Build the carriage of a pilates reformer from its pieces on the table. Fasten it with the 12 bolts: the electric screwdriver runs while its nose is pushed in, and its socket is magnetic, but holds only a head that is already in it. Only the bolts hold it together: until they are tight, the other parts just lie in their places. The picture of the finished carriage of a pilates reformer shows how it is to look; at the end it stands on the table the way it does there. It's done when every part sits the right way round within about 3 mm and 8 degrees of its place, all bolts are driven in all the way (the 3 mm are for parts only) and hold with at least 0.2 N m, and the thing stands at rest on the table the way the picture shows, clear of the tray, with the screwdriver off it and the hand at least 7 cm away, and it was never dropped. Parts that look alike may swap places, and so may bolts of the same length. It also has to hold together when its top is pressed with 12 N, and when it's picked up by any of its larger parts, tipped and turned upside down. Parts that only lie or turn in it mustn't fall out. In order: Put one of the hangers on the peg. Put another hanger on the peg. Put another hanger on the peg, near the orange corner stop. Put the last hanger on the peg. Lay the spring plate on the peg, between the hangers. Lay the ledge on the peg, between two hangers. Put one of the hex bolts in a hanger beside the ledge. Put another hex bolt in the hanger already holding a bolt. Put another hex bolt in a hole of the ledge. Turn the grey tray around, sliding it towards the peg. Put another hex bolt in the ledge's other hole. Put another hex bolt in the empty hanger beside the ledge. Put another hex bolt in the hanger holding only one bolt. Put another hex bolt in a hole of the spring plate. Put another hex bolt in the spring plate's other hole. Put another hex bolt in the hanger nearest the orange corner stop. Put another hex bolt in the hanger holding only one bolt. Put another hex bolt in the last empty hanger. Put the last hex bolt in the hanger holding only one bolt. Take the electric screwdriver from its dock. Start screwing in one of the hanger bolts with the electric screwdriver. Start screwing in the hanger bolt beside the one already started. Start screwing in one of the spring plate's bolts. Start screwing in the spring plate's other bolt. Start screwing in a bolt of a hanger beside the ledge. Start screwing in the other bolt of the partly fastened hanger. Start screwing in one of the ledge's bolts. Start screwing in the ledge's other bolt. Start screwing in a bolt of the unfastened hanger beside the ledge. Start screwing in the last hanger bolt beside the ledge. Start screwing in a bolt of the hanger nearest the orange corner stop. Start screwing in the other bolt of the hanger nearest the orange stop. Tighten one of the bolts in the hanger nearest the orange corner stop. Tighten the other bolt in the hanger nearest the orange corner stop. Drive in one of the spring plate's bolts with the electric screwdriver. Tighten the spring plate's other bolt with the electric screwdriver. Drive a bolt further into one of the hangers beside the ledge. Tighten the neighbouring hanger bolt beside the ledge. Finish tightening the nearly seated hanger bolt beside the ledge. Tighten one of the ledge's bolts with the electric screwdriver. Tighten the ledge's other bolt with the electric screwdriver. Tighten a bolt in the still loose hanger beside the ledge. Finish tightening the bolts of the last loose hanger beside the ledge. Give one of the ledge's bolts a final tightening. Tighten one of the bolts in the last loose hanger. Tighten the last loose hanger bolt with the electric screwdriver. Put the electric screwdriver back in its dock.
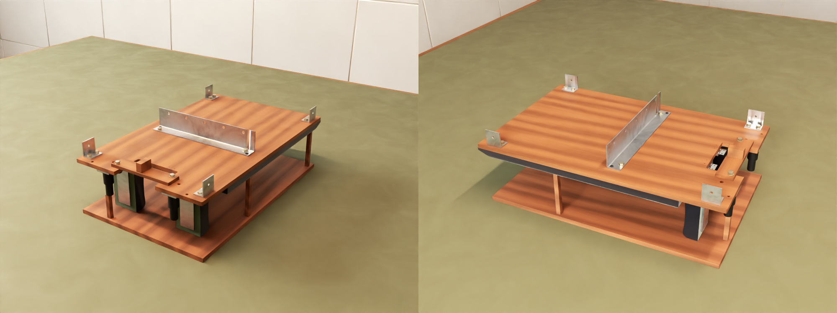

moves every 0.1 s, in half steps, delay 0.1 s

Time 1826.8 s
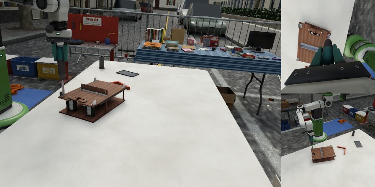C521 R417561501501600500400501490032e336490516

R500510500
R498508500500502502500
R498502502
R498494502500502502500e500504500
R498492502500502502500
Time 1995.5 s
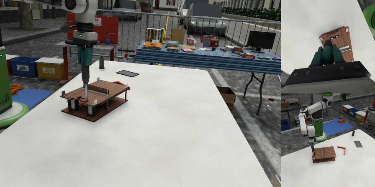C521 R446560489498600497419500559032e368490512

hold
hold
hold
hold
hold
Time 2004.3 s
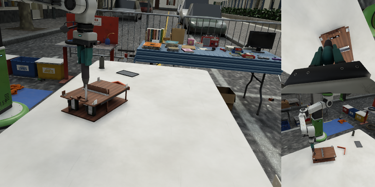C521 R445561490498600497419500559032e367491512

R500510502
R500506502
R498498500
R498492500
hold
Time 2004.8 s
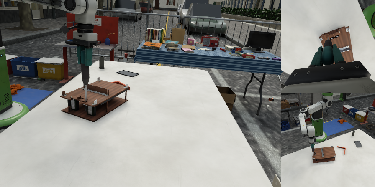C521 R445561489498600497419500559032e367491512

R500494500
hold
hold
hold
R498496500
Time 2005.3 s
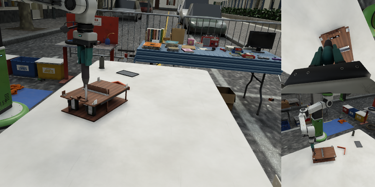C521 R445561490498600497419500559032e367491512

hold
hold
R500498500
hold
hold
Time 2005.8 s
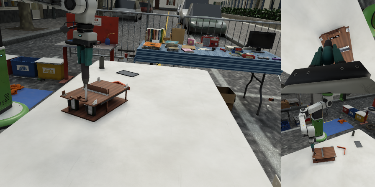C521 R445561490498600497419500559032e367491512

hold
hold
hold
R498500500
R498504502
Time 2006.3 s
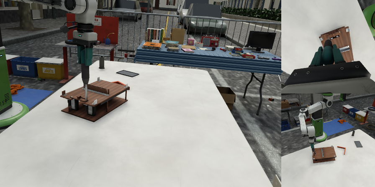C521 R445561490498600497419500559032e367491512

R500510502
R500510502
R500508500
R498502500
R498494502
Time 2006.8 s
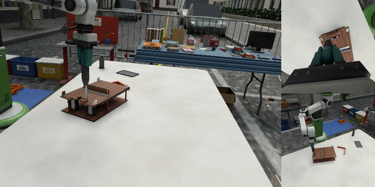C521 R445562490498600497419500559032e367491512

R498490502
hold
hold
hold
hold
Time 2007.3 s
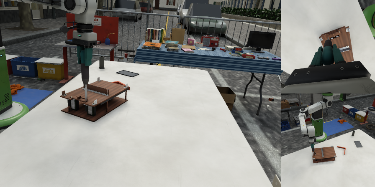C521 R445561490498600497419501559032e367491512

R500496500
hold
hold
hold
hold
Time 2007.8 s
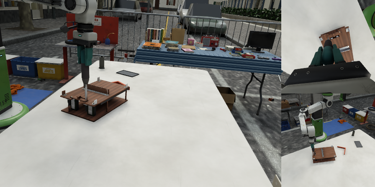C521 R445561490498600497419500559032e367490512

hold
hold
hold
hold
R500500500
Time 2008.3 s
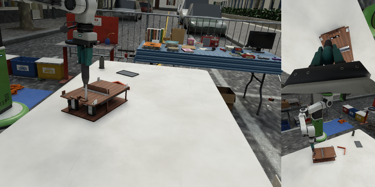C521 R445561490498600497419500559032e367490512

R500502502
R500506502
R500512500
R500512500
hold
